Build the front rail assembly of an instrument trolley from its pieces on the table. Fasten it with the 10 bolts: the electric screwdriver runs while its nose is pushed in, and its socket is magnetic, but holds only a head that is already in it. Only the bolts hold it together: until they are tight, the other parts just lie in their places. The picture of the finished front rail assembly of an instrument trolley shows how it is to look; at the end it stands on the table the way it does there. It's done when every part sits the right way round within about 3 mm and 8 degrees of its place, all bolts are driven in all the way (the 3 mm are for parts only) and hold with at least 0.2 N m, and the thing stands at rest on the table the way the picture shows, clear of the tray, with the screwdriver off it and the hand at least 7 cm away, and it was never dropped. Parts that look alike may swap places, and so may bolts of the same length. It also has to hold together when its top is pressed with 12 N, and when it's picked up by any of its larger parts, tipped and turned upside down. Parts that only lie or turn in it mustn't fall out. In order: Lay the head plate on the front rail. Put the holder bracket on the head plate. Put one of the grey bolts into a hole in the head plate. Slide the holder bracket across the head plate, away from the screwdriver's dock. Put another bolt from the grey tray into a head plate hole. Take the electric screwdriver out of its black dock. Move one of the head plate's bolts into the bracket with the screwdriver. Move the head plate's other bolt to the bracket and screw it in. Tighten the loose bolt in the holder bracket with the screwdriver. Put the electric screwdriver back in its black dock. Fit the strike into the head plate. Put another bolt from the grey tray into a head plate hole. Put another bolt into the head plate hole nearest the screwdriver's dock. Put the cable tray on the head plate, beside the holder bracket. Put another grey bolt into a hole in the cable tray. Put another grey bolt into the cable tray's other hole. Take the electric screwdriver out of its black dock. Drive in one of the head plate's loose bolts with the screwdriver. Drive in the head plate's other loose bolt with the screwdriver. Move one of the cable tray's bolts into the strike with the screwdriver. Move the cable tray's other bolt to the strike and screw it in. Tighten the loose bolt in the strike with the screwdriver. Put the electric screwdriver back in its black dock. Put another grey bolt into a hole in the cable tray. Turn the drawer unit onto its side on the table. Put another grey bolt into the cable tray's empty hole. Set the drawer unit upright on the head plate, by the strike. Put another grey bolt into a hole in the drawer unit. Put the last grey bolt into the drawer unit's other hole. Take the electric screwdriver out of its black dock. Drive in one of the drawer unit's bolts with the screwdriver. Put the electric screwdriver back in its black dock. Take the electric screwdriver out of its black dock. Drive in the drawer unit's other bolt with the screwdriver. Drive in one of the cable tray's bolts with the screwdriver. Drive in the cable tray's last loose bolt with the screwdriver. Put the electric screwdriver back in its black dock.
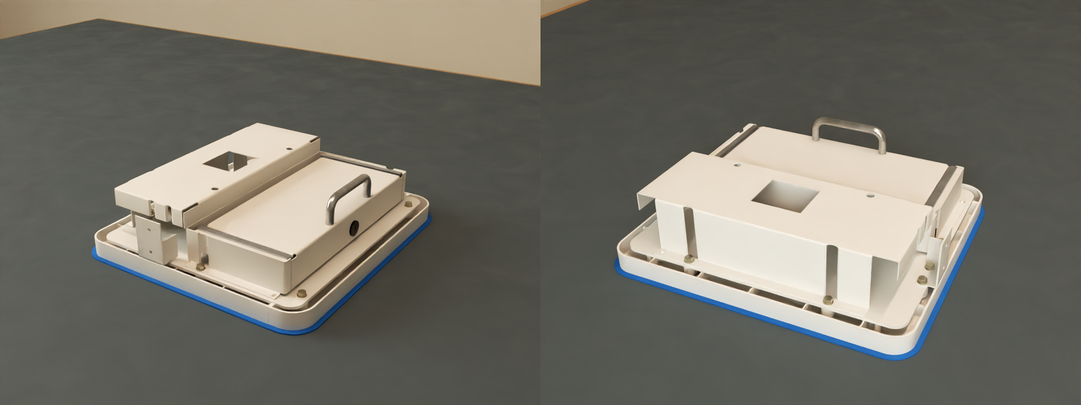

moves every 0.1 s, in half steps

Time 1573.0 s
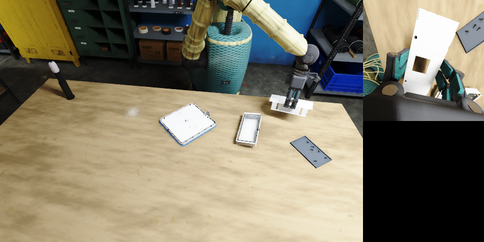C547 R637661430508599486455491411072e537552483

R400478493482476497500
R400486489482476501500
R400490489482476503500e410484534
R398490489482478505500
R396488487482478507500e399502517
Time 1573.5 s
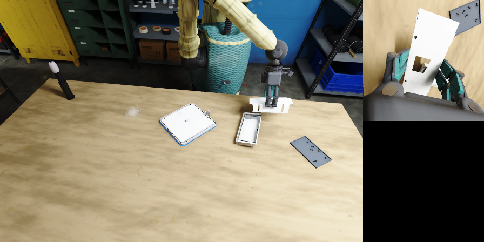C547 R609658427512595471476474406072e510546492

R399484483483480511500e377524484
R397486479485482513500e364544464
R399486477485482513500e375544476
R401486481487482513500e381548484
R403486483489482514500e386550491
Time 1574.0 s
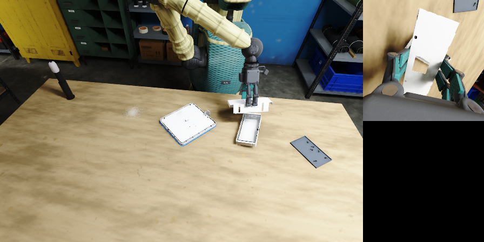C547 R582654422508591460497460408072e476556487

R399494479493482514500
R399498477497482514500e405546512
R399500475501480514500
R399504471507476512500
R403508475514474511500e410568500
